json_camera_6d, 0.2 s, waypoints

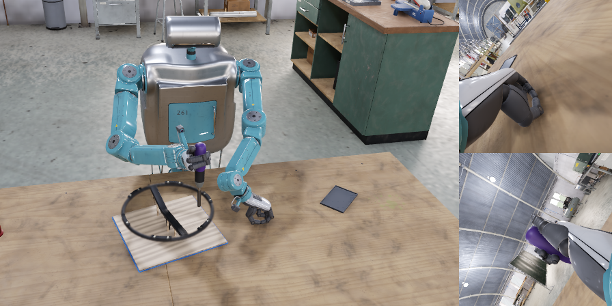R -35 5 1356, 90 -18 -40, -30 42 -85, 0, tips 67 95 78, 21 31 75, 5 28 63. L 109 257 1701, 1 85 52, -98 11 -17, 0, tips 18 -41 105, 19 -54 106, 6 -45 63. Base. Camera 1093, 5 -85 -52
{"right": {"position": [-0.035, 0.005, 1.356], "rotation": [-0.321, -0.888, -0.329, -0.300, 0.425, -0.854], "gripper": 0.000, "thumb": [0.067, 0.095, 0.078], "index": [0.021, 0.031, 0.075], "middle": [0.005, 0.028, 0.063]}, "left": {"position": [0.109, 0.257, 1.701], "rotation": [0.206, 0.512, -0.834, -0.978, 0.113, -0.173], "gripper": 0.000, "thumb": [0.018, -0.041, 0.105], "index": [0.019, -0.054, 0.106], "middle": [0.006, -0.045, 0.063]}, "base": [0.000, 0.000, 0.000]}

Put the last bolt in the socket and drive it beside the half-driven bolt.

{"right": {"position": [-0.034, 0.005, 1.355], "rotation": [-0.317, -0.889, -0.330, -0.299, 0.424, -0.855], "gripper": 0.000, "thumb": [0.064, 0.095, 0.080], "index": [0.022, 0.031, 0.066], "middle": [0.006, 0.033, 0.057]}, "left": {"position": [0.109, 0.257, 1.701], "rotation": [0.207, 0.513, -0.833, -0.978, 0.112, -0.174], "gripper": 0.000, "thumb": [0.018, -0.043, 0.104], "index": [0.019, -0.053, 0.106], "middle": [0.006, -0.045, 0.063]}, "base": [0.000, 0.000, 0.000]}
